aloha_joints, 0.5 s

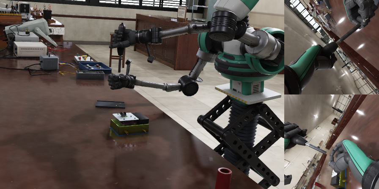R joints 21 14 3 86 111 -50 10, 588 -147 175, 9 97 24, 100 -9 0, 0, tips 17 40 107, 19 53 108, 7 44 68, -10 41 59, -21 40 54. L joints 121 11 -112 88 14 -28 11, 652 -154 336, 99 -8 -10, 9 98 15, 0, tips 35 -64 103, 20 -39 66, 5 -38 66, -9 -34 62, -22 -32 59. Torso joints 211. Base. Camera 1106 1400 540, -37 -89 -26, -93 36 8
[2.106, 0.196, -1.948, 1.537, 0.249, -0.486, 0.185, 0.00, 0.035, -0.064, 0.103, 0.020, -0.039, 0.066, 0.005, -0.038, 0.066, -0.009, -0.034, 0.062, -0.022, -0.032, 0.059, 0.359, 0.237, 0.060, 1.504, 1.930, -0.881, 0.172, 0.00, 0.017, 0.040, 0.107, 0.019, 0.053, 0.108, 0.007, 0.044, 0.068, -0.010, 0.041, 0.059, -0.021, 0.040, 0.054, 0.211, 0.000, 0.000, 0.000]

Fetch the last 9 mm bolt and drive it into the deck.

[2.113, 0.196, -1.951, 1.536, 0.263, -0.482, 0.185, 0.00, 0.034, -0.065, 0.102, 0.020, -0.046, 0.058, 0.005, -0.045, 0.059, -0.011, -0.042, 0.055, -0.023, -0.041, 0.047, 0.358, 0.237, 0.060, 1.505, 1.929, -0.880, 0.172, 0.00, 0.018, 0.043, 0.105, 0.020, 0.051, 0.107, 0.007, 0.044, 0.068, -0.010, 0.042, 0.059, -0.021, 0.040, 0.054, 0.211, 0.000, 0.000, 0.000]
